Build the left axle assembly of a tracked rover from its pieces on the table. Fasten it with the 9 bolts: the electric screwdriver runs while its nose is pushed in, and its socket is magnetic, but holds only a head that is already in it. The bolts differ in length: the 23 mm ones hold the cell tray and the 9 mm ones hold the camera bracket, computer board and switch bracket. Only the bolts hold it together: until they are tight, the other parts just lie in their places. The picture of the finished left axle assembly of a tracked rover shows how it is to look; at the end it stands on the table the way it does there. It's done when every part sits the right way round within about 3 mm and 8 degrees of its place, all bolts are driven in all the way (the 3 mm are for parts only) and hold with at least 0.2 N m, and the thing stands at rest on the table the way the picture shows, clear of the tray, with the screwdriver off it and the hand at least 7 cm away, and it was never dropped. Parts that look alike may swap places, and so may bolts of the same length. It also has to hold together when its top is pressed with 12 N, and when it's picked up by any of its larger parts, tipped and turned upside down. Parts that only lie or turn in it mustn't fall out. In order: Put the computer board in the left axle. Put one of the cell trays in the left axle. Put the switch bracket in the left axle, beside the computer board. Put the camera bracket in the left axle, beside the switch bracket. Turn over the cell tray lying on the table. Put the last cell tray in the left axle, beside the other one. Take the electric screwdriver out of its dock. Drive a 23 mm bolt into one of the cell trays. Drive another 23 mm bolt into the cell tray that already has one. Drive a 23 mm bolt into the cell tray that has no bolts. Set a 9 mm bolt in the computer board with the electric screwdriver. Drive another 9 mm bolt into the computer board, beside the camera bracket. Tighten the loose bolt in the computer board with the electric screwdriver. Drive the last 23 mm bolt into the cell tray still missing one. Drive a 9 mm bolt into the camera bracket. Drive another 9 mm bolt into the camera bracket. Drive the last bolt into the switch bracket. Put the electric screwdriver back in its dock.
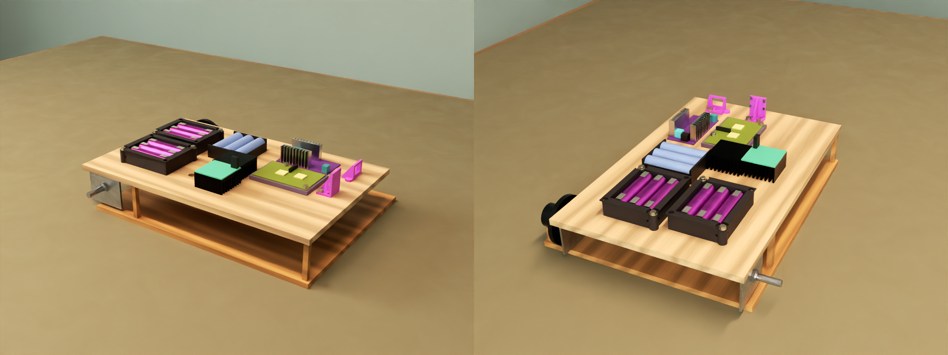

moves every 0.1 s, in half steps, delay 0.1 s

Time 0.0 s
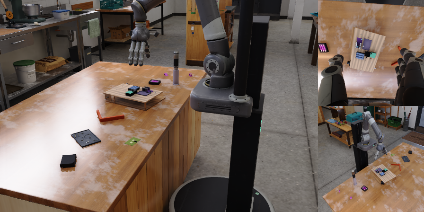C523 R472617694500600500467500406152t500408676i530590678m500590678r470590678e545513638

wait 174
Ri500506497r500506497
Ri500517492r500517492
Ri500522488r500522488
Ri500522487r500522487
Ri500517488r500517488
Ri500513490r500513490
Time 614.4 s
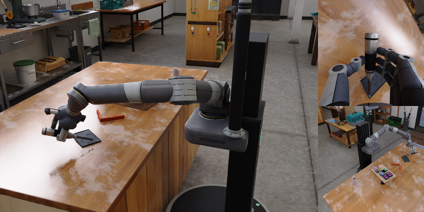C523 R387664564448577538492451587026t500474676i530523677m500524677r470524677e518601518

R521482477495500514500
R515486485496500510500
R508494494
R502496498
hold
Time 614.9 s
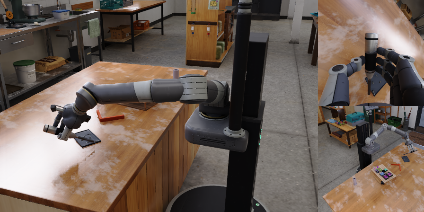C523 R390661560441573535496454589026t500474676i530523677m500524677r470524677e527599515

hold
hold
hold
hold
hold
Rm500486495
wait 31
Ri500487496
hold
hold
hold
R502494500
R502490500
R502480498
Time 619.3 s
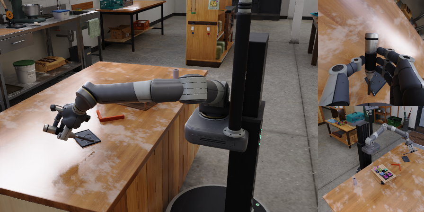C523 R390660560442573536496453588026t500474676i530523677m500523677r470524677e527599515

R504470496498500498500
R512480491494504492500
R519498487487508487500
R523518481483508479500
R525528479479510475500
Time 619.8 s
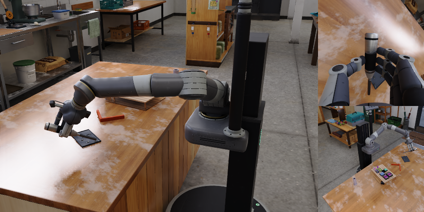C523 R393658557448579533496460592026t500474676i530523677m500524677r470524677e526595516

R527532479479510475500
R527534479479508473500
R527532481479506473500
R525534481477506473500
R527534481477506473500
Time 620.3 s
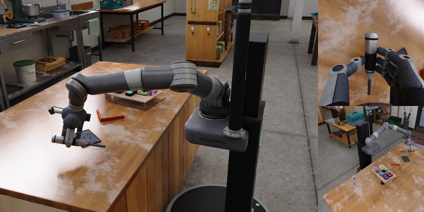C523 R401668551472594518496480598026t500474676i530523677m500524677r470524677e519590523

R527534481479504473500
R525532483479502473500
R521530485481502477500
R514524491487500485500e473508515
R508520496494500492500
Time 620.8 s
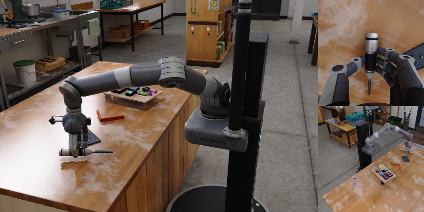C523 R408677546495600501497499600026t500474676i530523677m500524677r470524677e508588531

R504514498
R502506500
R500502500
hold
R500500502
Rt500524491
hold
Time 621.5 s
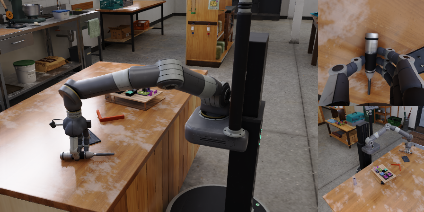C523 R409680546496600499496500600026t500474676i530523677m500524677r470524677e507590532

R500502500t500522492i500488496m500487496r500487496
Rt500510497i500494498m500494498r500494498
Rt500499500i500501500m500501500r500501500
Rt500498500i500502500m500502500r500502500
Rt500498500i500503500m500503500r500503500
Rt500497500i500504500m500504500r500504500
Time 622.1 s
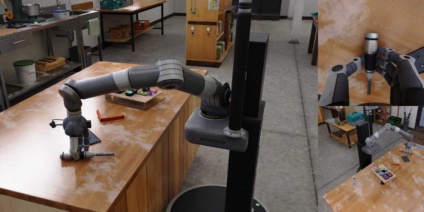C523 R409680546496600500497500600030t500472676i530525677m500525677r470525677e507590532

hold
Rt500497499r500501500
hold
Rt500499500i500502500m500501500r500501500
Rm500501500
Rr500502501
Rm500501501
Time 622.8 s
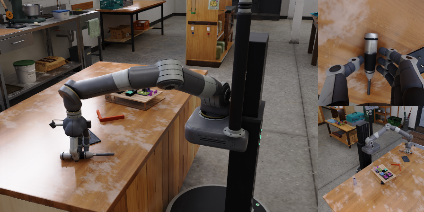C523 R409681546497600500496500600038t500468676i530530678m500529678r470530678e506590532

hold
Rt500499500m500501500
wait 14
R502502500500500496500
R504504500500498494500
R504504500
R504502500500500498500
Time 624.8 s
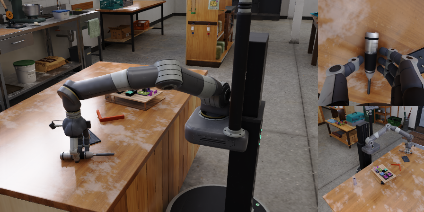C523 R409681546499600499496500600040t500467676i530530678m500531678r470530678e505590532

R502500500
hold
hold
Rt500505500i500496500m500496500r500495500
hold
Rt500505500m500496500r500495500
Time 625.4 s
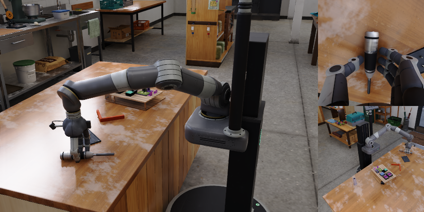C523 R409681546500600499496501600039t500468676i530530678m500530678r470530678e505590532

Rt500499500i500496500m500496500r500495500
Rt500499500i500496500m500496500r500495500
Rm500496500r500500499
Ri500501500m500496500r500501500
Rt500504499i500499500m500499500r500497499
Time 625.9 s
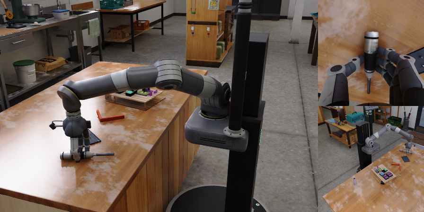C523 R409681546500600499496500600032t500469676i530524678m500524678r470525678e505590532

Rt500514496i500494498m500494498r500491498
Rt500524491i500488496m500489496r500486496
Rt500527489i500486496m500486495r500485495
Rr500485495
Ri500486496m500485495r500484495
hold
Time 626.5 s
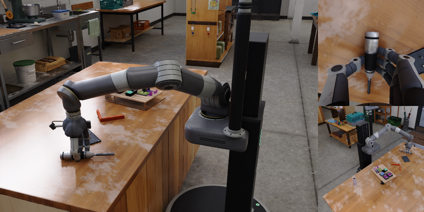C523 R409681546500600500496500600028t500472675i530524678m500523678r470523678e505591532

hold
hold
Rt500525490
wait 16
Rt500525491
hold
hold
hold
Ri500486495
hold
hold
hold
hold
hold
hold
hold
hold
hold
R500498500
R500496500
R500490498
R500476498500500502500
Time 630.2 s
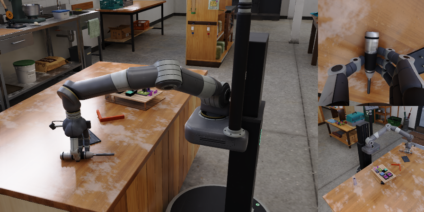C523 R409681546500600499496501600028t500472675i530523678m500523678r470523678e505590532

R500464500498498506500
R498456502499494512500
R496452502499490518500
R494454500497484524500
R496458502497482530500
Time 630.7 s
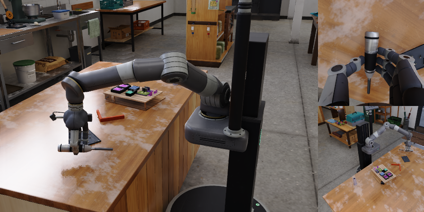C523 R408671545489599498490501599028t500472675i530523677m500523678r470523678e511584533

R498460506496482532500e560454497
R502460506494482532500
R504462510494484532500
R509464512491484530500
R511466512489482531500
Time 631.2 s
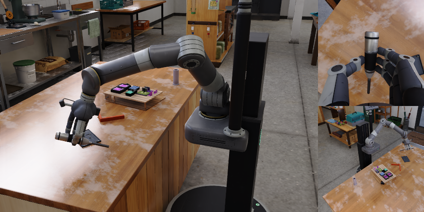C523 R408661547461591488473501596028t500472675i530523677m500523678r470523678e526570534

R511468516489482531500
R515470517489482531500
R517472519487482529500
R515476521487484527500
R515478521487486525500
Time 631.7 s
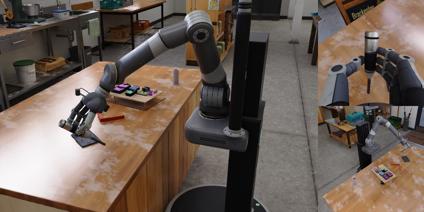C523 R410653551440575470456501590028t500472675i530523677m500523678r470523678e535552554

R517482523487484523500
R517482525485484523500e497482554
R517482529483484525500r500484494
R518482535483482527500
R518484539481480527500
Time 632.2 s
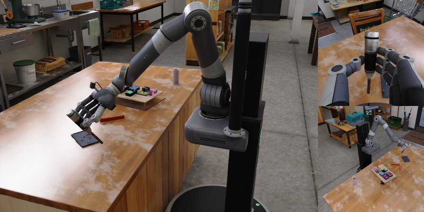C523 R415648558431554452444501583027t500472675i530523677m500523678r470523678e535545571

R516488543479480525500
R516492545479482525500
R516494547479482525500
R514496549477480523500t500525491
R512500551475480521500
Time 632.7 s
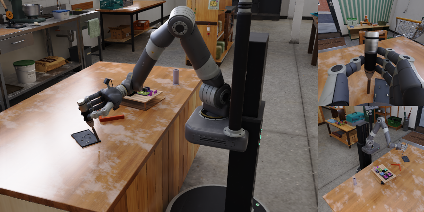C523 R419644569430526433431499572027t500472675i530523677m500523678r470523678e520550575

R510502550477480519500
R508504548477482517500
R506506540481486513500
R503506526488490507500
R503502512494494504500
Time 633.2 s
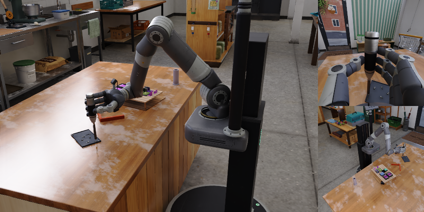C523 R422645582438502421421500562027t500472675i530523677m500523678r470523678e499561590

hold
hold
hold
hold
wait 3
R500498500498500500500
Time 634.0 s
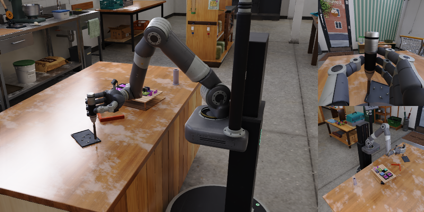C523 R422645582440500420420500560027t500472675i530523677m500523678r470523678e497563593

hold
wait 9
Rm500485494
hold
hold
Ri500487496
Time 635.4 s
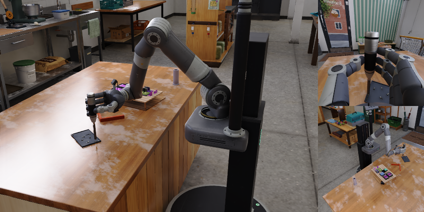C523 R422645582440499420420500560027t500472675i530523677m500523677r470522678e497563593

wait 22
R500502498
R498508496502500500500
R496510494
R498508496
R498506498
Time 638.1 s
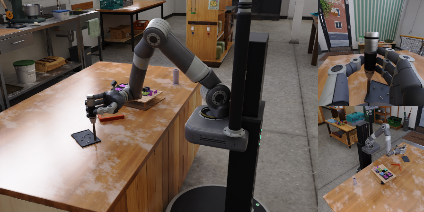C523 R421647582440500420420500560027t500472676i530523677m500522677r470522677e496564593

R494506498500504500500
R490504494500508500500
R485502489500512500500r500485495
R481500487500514500500e504500464
R483500489500512500500
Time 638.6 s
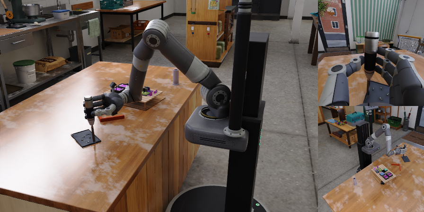C523 R419648580436500424424500564027t500472676i530523677m500522677r470522677e495564590

R490498492500510500500
R496494500
R500488500
R500482500
R498482496502500500500
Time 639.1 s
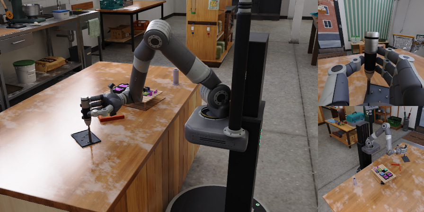C523 R416647579430500428428500570027t500472676i530523677m500522677r470522677e497563585

R493488488508502496500
R489496479516504489500
R482498467521508485500
R474500461525512483500
R470502457529514479500t500525490e570470447
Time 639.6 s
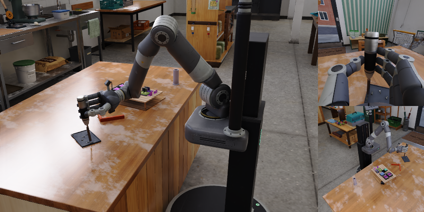C523 R413645574429513431430498571027t500472676i530523677m500522677r470522677e505558578

R470504459529516479500
R472506463527518481500
R472510467527518481500
R472510469527520483500
R473512471527522483500
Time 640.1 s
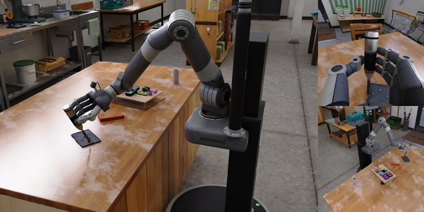C523 R405648564426542448439491579027t500472676i530523677m500522677r470522677e521552566

R471514473525524483500
R469516479525526485500
R471518481523526485500
R475514485521524487500
R480510493518520491500m500486495
